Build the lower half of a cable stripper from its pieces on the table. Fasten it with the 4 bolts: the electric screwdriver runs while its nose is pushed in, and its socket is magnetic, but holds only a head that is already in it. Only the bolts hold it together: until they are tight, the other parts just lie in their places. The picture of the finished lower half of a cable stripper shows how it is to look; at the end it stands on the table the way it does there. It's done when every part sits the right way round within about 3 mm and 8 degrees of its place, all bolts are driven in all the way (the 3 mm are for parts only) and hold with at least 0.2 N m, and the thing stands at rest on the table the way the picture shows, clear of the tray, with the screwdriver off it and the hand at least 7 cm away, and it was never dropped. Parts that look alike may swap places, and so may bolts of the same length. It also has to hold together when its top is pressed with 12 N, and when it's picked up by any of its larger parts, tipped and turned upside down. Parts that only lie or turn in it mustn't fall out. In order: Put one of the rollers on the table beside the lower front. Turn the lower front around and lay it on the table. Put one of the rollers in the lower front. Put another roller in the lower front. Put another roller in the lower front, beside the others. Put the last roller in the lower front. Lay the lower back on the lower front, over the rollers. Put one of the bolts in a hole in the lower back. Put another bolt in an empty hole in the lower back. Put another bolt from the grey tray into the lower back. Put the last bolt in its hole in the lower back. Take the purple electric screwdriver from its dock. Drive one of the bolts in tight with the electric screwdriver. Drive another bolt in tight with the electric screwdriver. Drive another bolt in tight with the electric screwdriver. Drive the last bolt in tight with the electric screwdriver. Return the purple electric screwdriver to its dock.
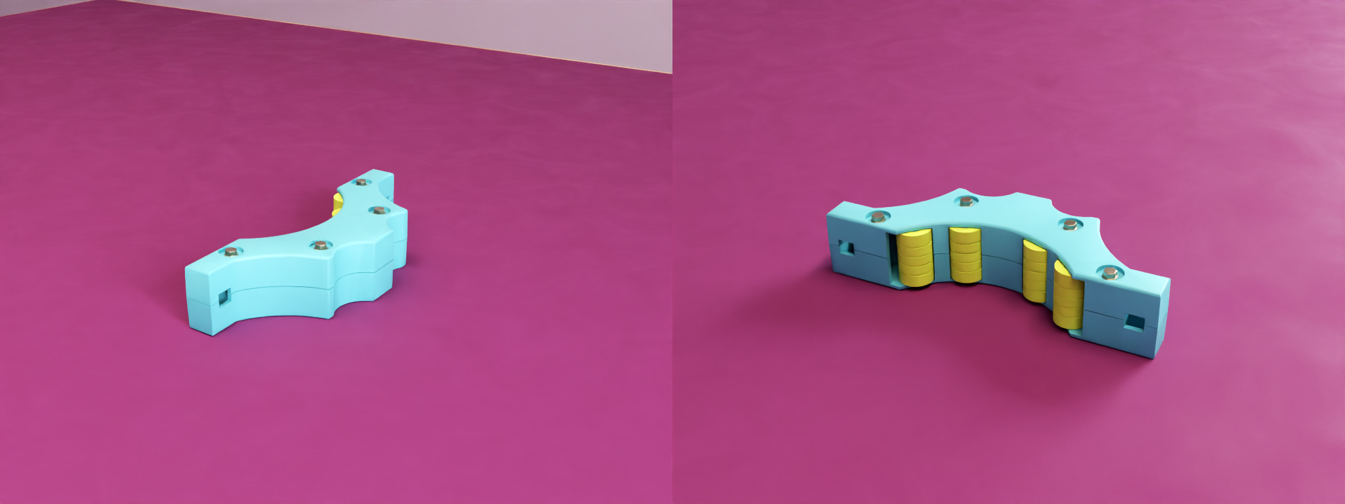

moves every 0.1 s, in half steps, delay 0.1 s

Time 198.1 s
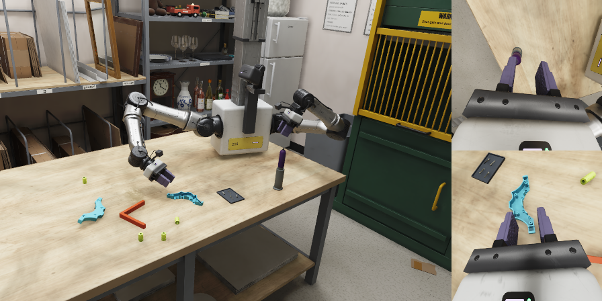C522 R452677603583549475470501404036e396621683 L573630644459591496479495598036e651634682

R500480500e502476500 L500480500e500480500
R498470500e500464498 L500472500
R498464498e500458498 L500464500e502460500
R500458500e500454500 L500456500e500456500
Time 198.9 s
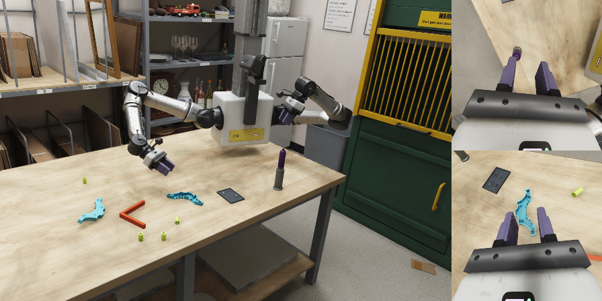C522 R452662603583549475470501405036e397605683 L573615644459591496479495598036e651618682

R500428500e490424499 L500428500e504426497
R500426500e488422496 L500428500e505424493
R500426500e483420494 L500426500e507424491
R500428500e479420491 L500428500e509424489
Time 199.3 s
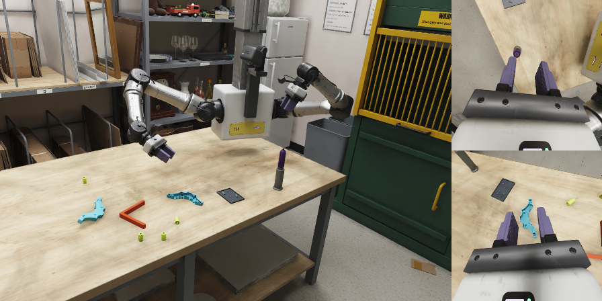C522 R452646603583549475470501404036e399590684 L573599644459591496479495598036e650603683

R500432500e475420489 L500432500e512426487
R500436500e471422488 L500436500e514428484
R500442500e468426486 L500442500e516434482
R500448500e464430485 L500448500e519440480
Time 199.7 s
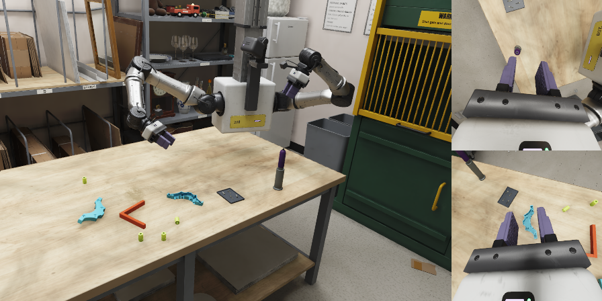C522 R452631603583549475471501404036e401576685 L573584644459591496479495598036e649588684

R500456500e462438485 L500456500e521446480
R500466500e462446485 L500464500e521454480
R500476502e464456485 L500476500e521466480
R500484502e466466486 L500486500e519476480
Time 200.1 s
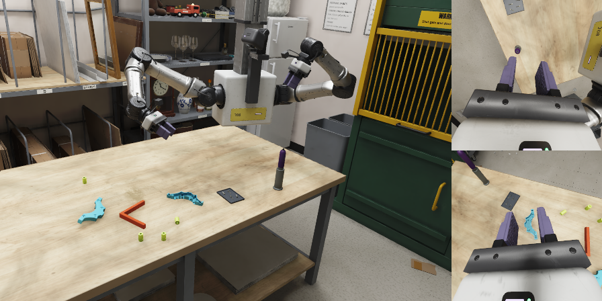C522 R452621603583549475471501404036e401567685 L573574644459591496479495598036e649579684

Re469478488 L500494500e516486482
Re473488491 Le512494485
Re481492493
hold
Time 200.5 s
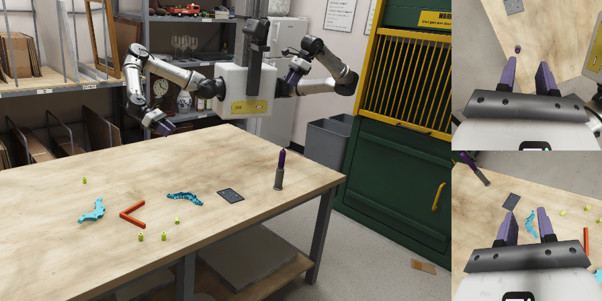C522 R452619603584549475471501404036e398563684 L573572644460591496479495598036e650576683

hold
L500500500
B505502496
B515505487
